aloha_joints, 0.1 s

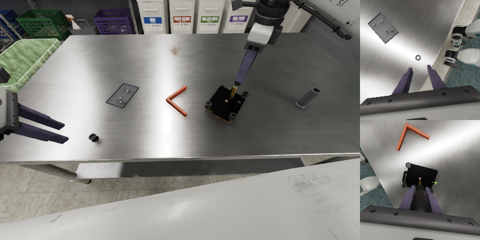R joints 89 50 -73 90 -91 106 -12, 501 -296 178, 0 0 -100, 79 -62 0, 34. L joints 51 77 -43 117 -87 88 -27, 402 326 117, 11 -23 -97, -90 -44 0, 50. Torso joints 288. Camera 140 -12 485, 55 -9 -83, -17 -99 0
[0.887, 1.347, -0.758, 2.038, -1.514, 1.534, -0.478, 0.39, 1.551, 0.868, -1.277, 1.565, -1.587, 1.848, -0.213, 0.27, 0.288]

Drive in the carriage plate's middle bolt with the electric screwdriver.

[0.887, 1.348, -0.758, 2.039, -1.514, 1.533, -0.477, 0.39, 1.553, 0.869, -1.275, 1.565, -1.586, 1.850, -0.212, 0.19, 0.289]
